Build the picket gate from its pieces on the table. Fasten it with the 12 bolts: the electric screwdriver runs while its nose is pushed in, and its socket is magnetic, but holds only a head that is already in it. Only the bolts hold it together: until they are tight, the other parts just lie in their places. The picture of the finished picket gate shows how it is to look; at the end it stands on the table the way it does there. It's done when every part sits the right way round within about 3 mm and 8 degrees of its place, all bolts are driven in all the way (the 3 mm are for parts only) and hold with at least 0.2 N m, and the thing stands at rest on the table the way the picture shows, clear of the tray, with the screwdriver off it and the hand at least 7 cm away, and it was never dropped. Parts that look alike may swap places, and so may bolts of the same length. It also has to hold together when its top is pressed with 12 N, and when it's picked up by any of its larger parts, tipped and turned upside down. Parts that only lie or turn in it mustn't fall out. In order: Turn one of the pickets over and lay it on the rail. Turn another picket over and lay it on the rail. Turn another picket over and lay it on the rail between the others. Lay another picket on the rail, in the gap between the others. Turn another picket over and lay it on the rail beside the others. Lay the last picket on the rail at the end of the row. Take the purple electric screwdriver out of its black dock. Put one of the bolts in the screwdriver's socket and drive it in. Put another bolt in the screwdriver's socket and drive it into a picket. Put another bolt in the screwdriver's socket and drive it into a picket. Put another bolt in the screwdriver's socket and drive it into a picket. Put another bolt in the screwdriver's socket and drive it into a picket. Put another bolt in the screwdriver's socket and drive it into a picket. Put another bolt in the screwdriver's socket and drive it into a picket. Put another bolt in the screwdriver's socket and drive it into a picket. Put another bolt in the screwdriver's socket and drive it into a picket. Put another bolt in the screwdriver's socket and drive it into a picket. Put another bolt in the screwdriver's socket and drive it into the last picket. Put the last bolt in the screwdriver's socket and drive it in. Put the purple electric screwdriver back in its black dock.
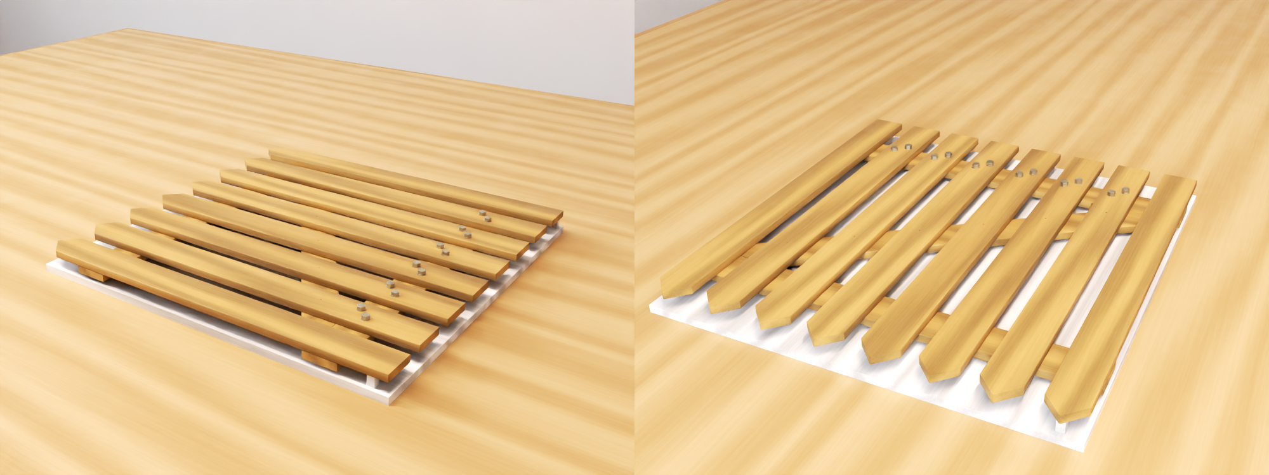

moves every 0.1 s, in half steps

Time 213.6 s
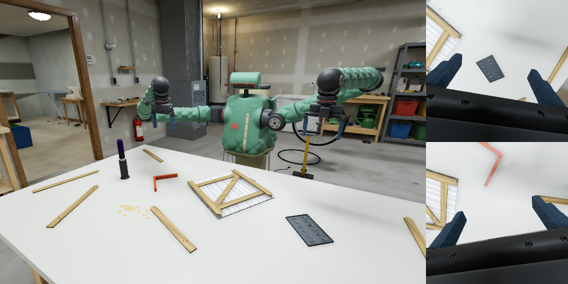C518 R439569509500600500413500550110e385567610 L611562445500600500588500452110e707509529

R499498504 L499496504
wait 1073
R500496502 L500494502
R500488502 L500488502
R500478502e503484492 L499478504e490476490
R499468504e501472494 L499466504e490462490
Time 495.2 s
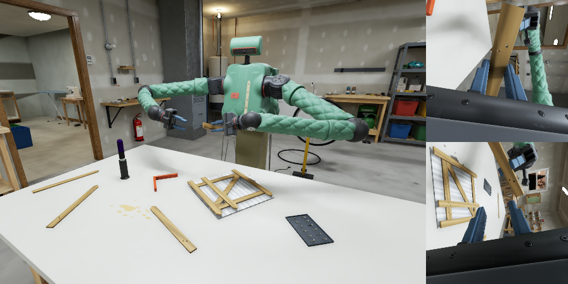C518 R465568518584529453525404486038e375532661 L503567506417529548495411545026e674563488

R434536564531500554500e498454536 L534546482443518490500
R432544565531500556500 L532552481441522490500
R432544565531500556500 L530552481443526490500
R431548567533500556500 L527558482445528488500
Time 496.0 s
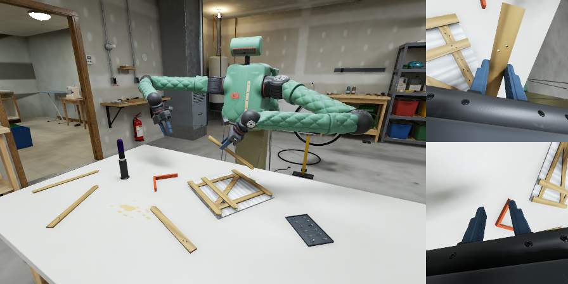C518 R435588546532593482581464454038e375515672 L514591499443575534518471594026e672554484

R446546554528500550500 L523556486454540482500
R458538543523498541500 L524556488457542480500
R472526530518498527500 L524554488461544479500
R484516520511500518500 L522556488461548477500
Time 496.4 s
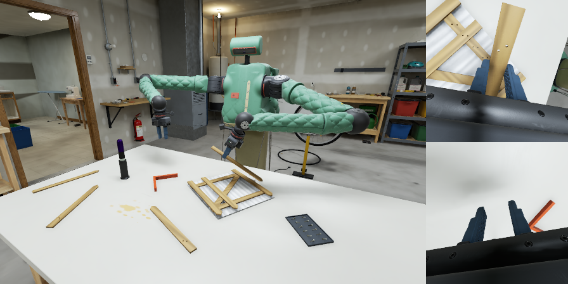C518 R425596555504600498587496451038e375513669 L519604497463590522545496589026e665552481

R494506509 L522554488466548476500
L522552490470548474500
L522554490472548473500
L520552489476544475500e446496482
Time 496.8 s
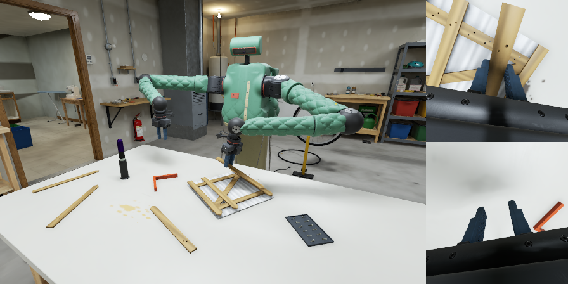C518 R424597556500600500587500450038e375513668 L523616494487599510574503568026e656552477

L518552491481536478500
L513546494487526483500
L509538497493514491500
L504528499497508495500
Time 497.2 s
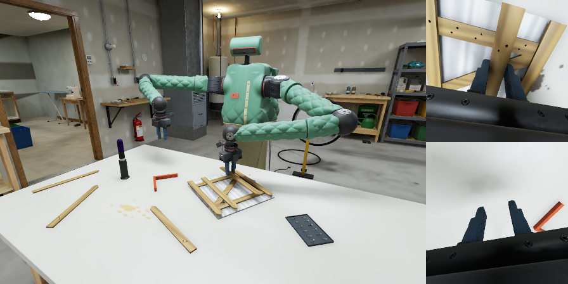C518 R424597556500600500587500450038e375513668 L526627492500600501586499551026e649552476

L502518500
L502510500
hold
hold
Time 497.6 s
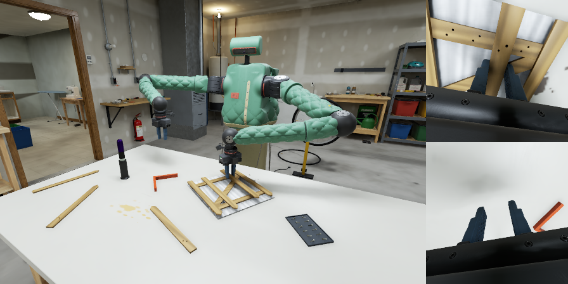C518 R424597556500600500587500450038e375513668 L526630492501600501587499550026e649554476

hold
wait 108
L502502500
L502506500
L502508500500498502500
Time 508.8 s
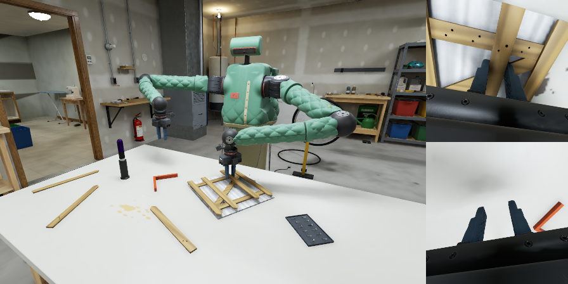C518 R424597556500600500587500450038e375513668 L526631492501600501587499550026e648554476

L502506500
L502506502
L502506502
L502506500
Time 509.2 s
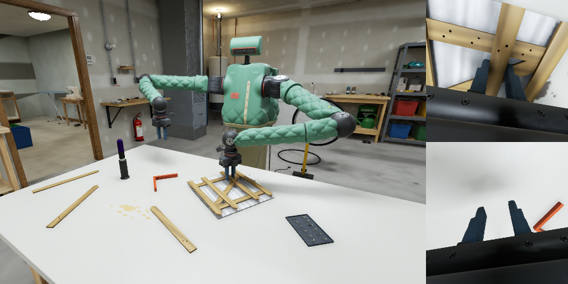C518 R424597556500600500587500450038e375513668 L525633492500600501586499551026e649555476

L502506498
L502504500498500500500
L502504500
L502498500
hold
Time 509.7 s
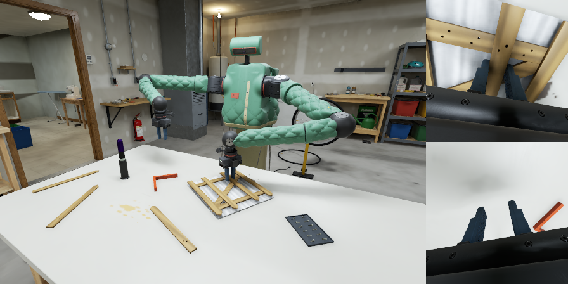C518 R424597556500600500587500450038e375513668 L525633492501600500586499551026e648555476

hold
hold
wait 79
L502498502500500500515
L502498502500500500512
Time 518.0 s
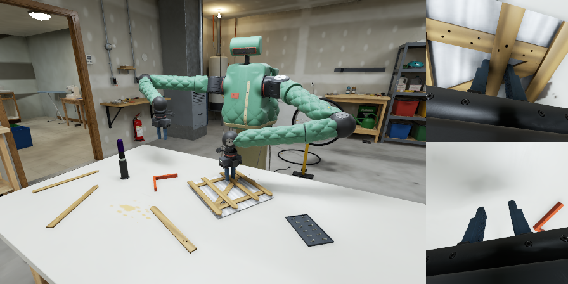C518 R424597556500600500587500450038e375513668 L525633492501600500586499551036e648556476

hold
hold
L502496500
L502494500
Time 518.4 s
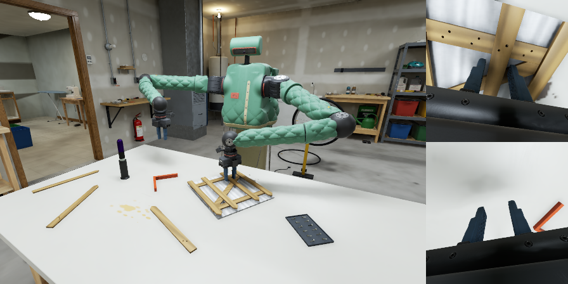C518 R424597556500600500587500450038e375513668 L525633492501600500586499551038e648556476

L502490500
L504480501
L504468501
L502454500
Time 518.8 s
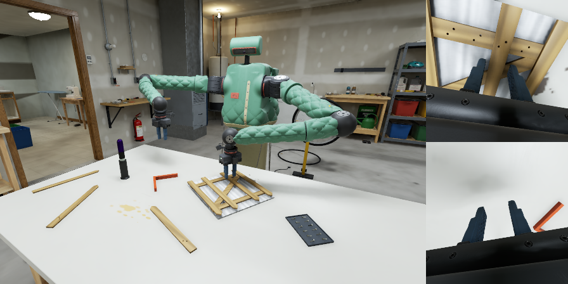C518 R424597556500600500587500450038e375513668 L526630492501600500586500551038e649554476

L502444502
L502438500
L502442500
L504458501
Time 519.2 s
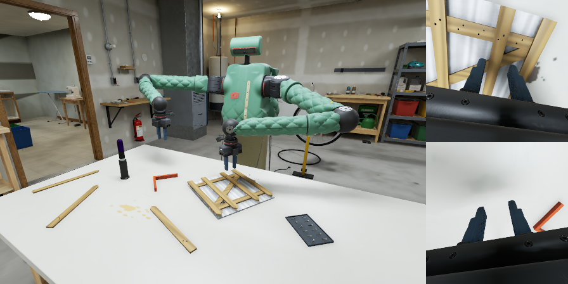C518 R424597556500600500587500450038e375513668 L526617492501600500586500551038e650549475

L502472500
L502486500
hold
hold
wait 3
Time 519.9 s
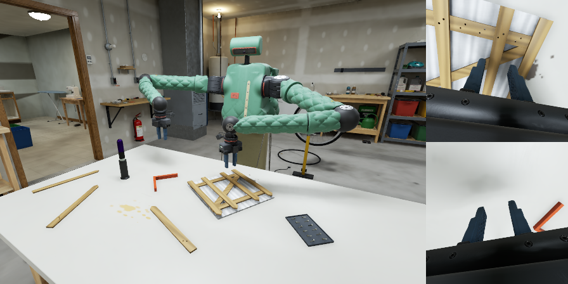C518 R424597556500600500587500450038e375513668 L526615492501600500586499551038e650548475

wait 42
B500499500
B502494500
B505485500
B508476500
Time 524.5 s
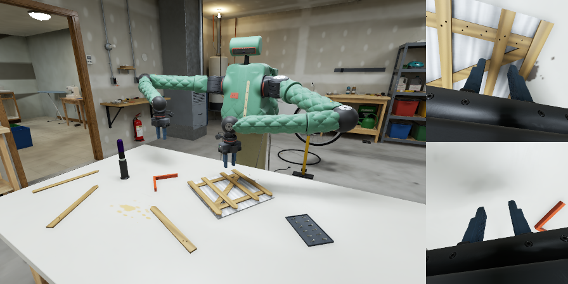C518 R422597556500600500587500450038e371513669 L523615492500600500586500551038e647548475

B510467500
B512460500
B515452500
B516448500
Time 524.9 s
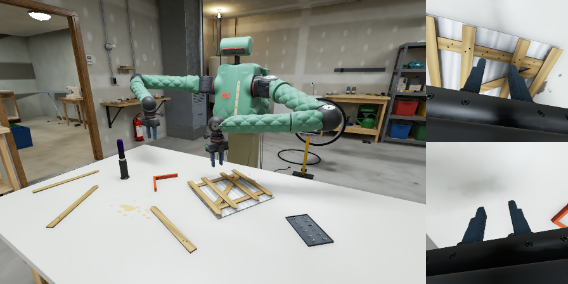C518 R404597560500600500587500450038e354513673 L506615496501600500586500551038e629548479

B517445500
B518443500
B518441500
B517444500
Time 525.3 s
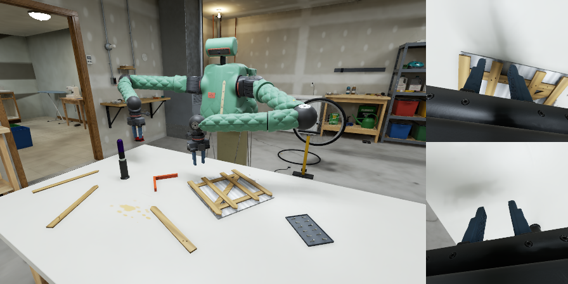C518 R380598565500600500587500450038e330513677 L481615501501600500586499551038e606548484

B517445500
B515452500
B513457500
B510466499
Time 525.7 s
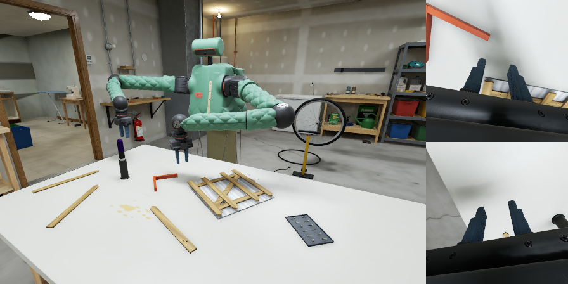C518 R358598570501600500587499450038e309513682 L460615506501600500586499551038e585548489

B508473499
B505483500
B503492500
hold
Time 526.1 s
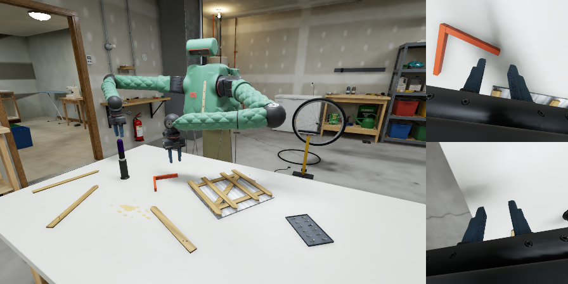C518 R350597572501600500587500450038e301512684 L452615508501600500586499551038e577548491

hold
hold
hold
hold
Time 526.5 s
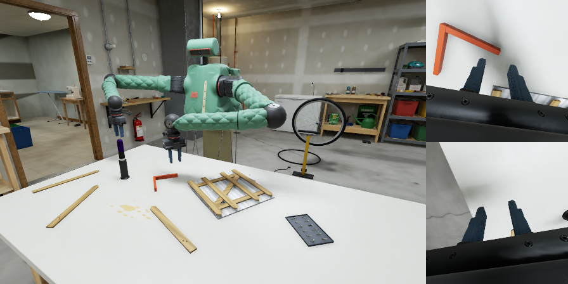C518 R350597572500600500587500450038e301513684 L452615508501600500586499551038e576548490

hold
hold
hold
hold
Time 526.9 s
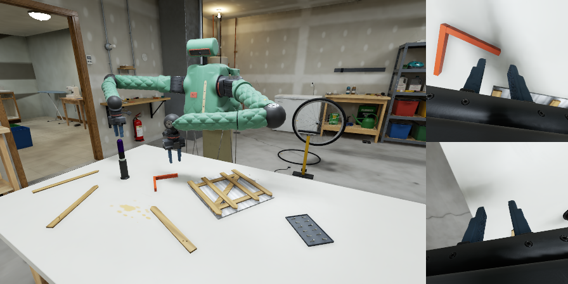C518 R350597572500600500587500450038e301513684 L452615508501600500586499551038e576548490

hold
hold
hold
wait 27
R503496496 L502496500502498502500
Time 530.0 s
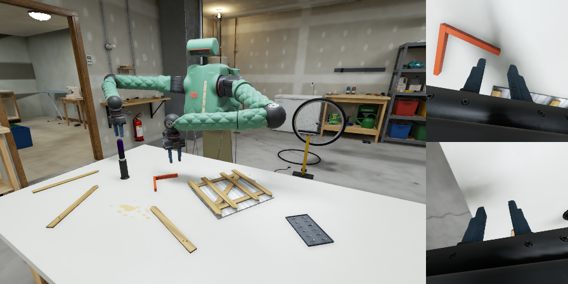C518 R350597572500600500587500450038e301513684 L452615508501600500586499551038e576548490

R504496487500498500500 L500492498503492505500
R504494468500496500500 L496486497507484509500
R503492450500494500500 L493478495509476516500
R504492430500492500500 L489470492517466521508
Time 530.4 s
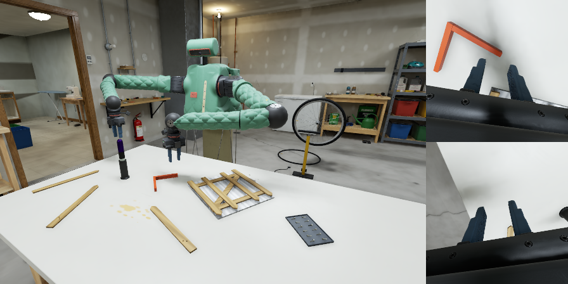C518 R350597565501600500588500453038e301512677 L450612507494600504580502560038e579548492

R505492414500490500500e505490401 L486462489522458524500
R505492403500490502500 L483460491526454525500
R505492399500490502500 L483458491528454525500
R505498401498488500500e519500394 L483458491530454526500
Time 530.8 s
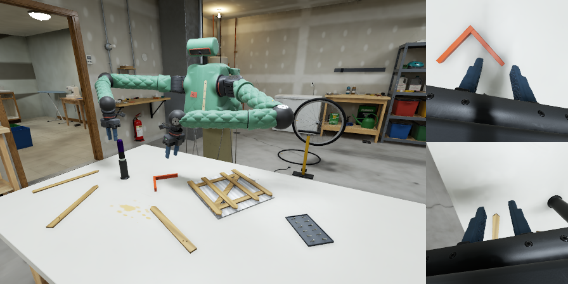C518 R351596548500600501591500458038e302510657 L447605505476596515559502580046e588550495

R503502403498488500500 L484456489532456524500e530514513
R503506403498488500500 L484456489537458521500
R503508403500488502500 L482454487539460519500
R502516405500490502500 L482456489541460519500
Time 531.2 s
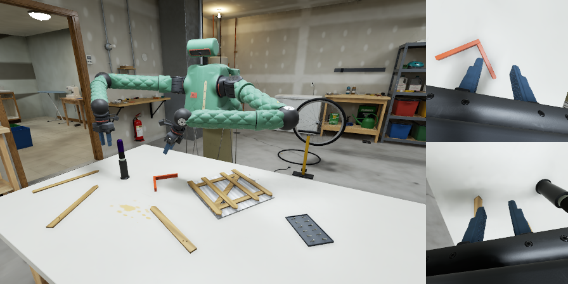C518 R351598524500600501595500468038e307510638 L442595502452583528528484595046e595552498

R504516405498490500500 L482456489544462518500
R505520403498488500500 L482454487546464516500
R502524405498488502500e544524400 L482454489548466515500
R502530405498488502500 L482452489550468515500e503522509
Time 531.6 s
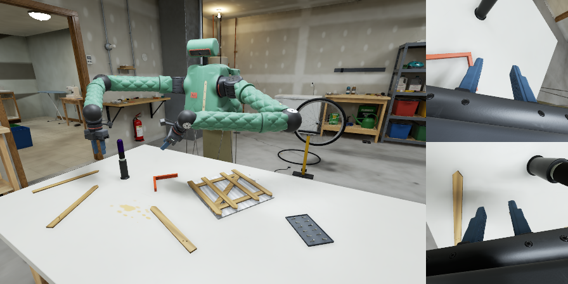C518 R352603503500600501597500475038e314514619 L439586498435566538506455589046e599556501

R502532405500490500500 L482454487553472513500
R500532407498490500500 L482452485553474511500
R499540411498488502500 L482460487553478509500
R499538413498488502500 L482454487553480509500
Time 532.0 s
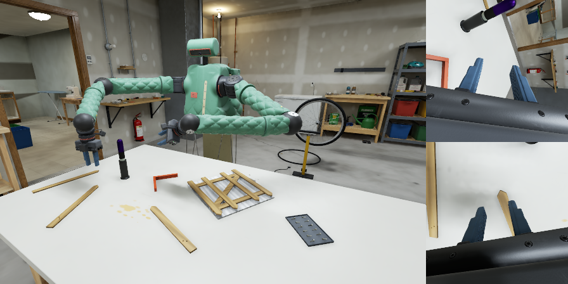C518 R352610485501600501598499482038e324519601 L435578495423546544496428569046e600560503

R501540413498488502500 L482454485555482510500
R500542419498490502500 L482456485555486510500
R501544425498490500500 L482456485557488510500
R499542437498492500500 L484458487554492507500
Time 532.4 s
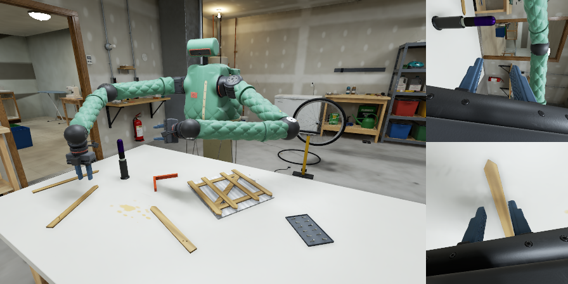C518 R353619466500600501600500491038e337528585 L432569490415521548495406533046e598567505

R499536457500494502500 L486464487546496506500
R498524475 L487470492535496506500
R498514489498498502500 L492480497524498504500
R496504499 L496486499512500502500
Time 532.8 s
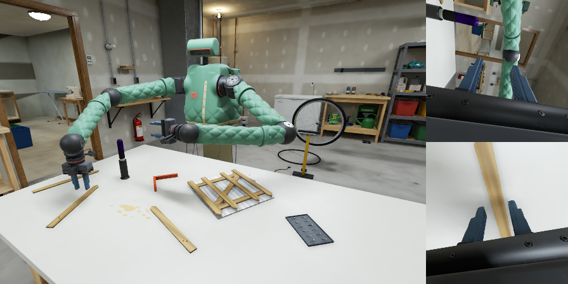C518 R353626456500600501600500495038e345534579 L429563487413501549499400501046e595572505

L498492502506500501500
L499498504
hold
hold
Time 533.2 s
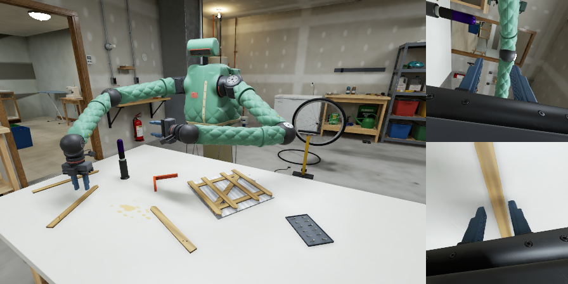C518 R353627456500600500600500495038e345534579 L429562487413500549500400498046e595573506

hold
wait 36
R502500502
R502504502
R501512504
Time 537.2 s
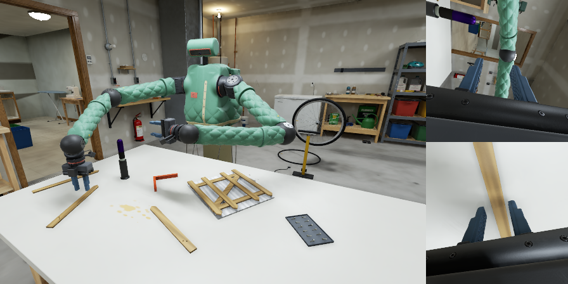C518 R353628456500600500600500495038e345534579 L429562487413500549500400498046e595573506

R499520506
R501526506
R501530504
R501528504
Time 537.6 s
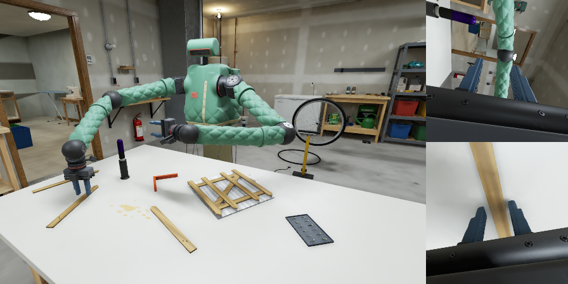C518 R353634457500600500600500495038e346538578 L429562487413500549500400498046e595573506

R501520504500500500500
R501512504
R501506504
R500502502
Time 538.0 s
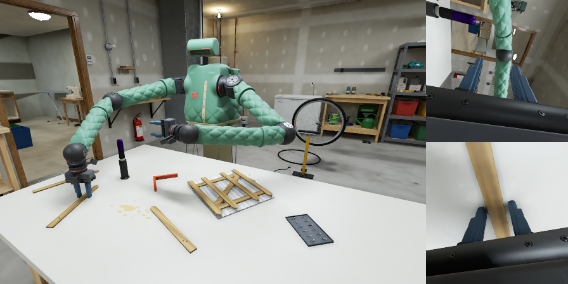C518 R353637457500600500600500495038e347540578 L429562487413500549500400498046e595573506

hold
hold
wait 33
R499496504
R499494504
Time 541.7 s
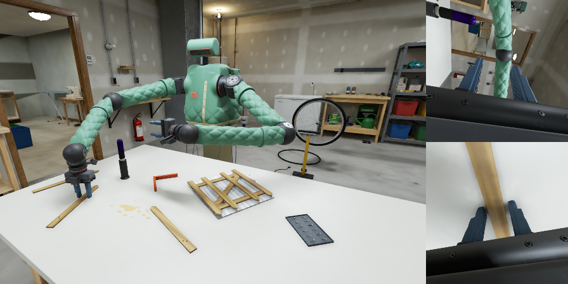C518 R353637457500600500600500495038e347540578 L429562487413500549500400498046e595573506

hold
hold
hold
hold
hold
hold
hold
R500496502
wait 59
R499496504500500500462
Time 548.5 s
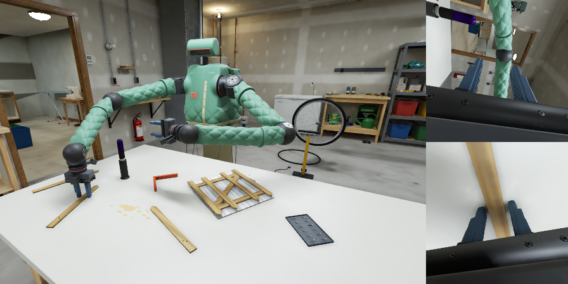C518 R353637457500600500600500495038e347540578 L429562487413500549500400498046e595573506

hold
hold
hold
R500494502 L497496504
R500488502 L490494508
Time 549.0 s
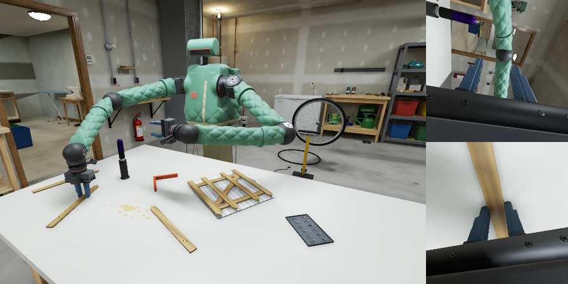C518 R353637457500600501600500495026e347540578 L429562487413500549500400498046e595573506

R500478502 L481494513
R499462504498500498500 L473496518
R499444504497502495500 L470496519498500500500
R502422502495502491500 L472498520
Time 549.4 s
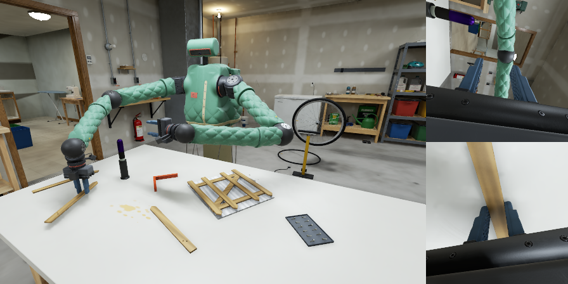C518 R353630457501600499600499494026e344536579 L424562490413500549500400499046e591573504

R502408500494504487500 L481498515
R504398501491506482500 L490498510
R504390501488508478500
R506388501486508473500e481478517
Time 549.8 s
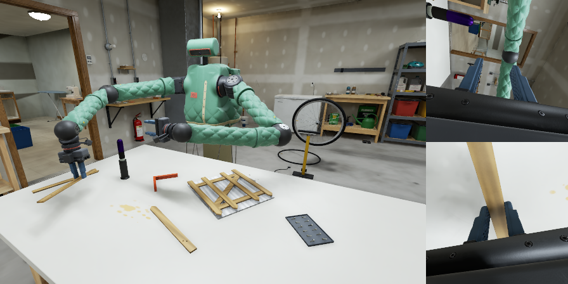C518 R354610456513599493599486491026e337529586 L421562491413500549500400499046e589574504

R506386499486508473500
R507382497488508474500
R508390499489508472500
R510396504489508472500
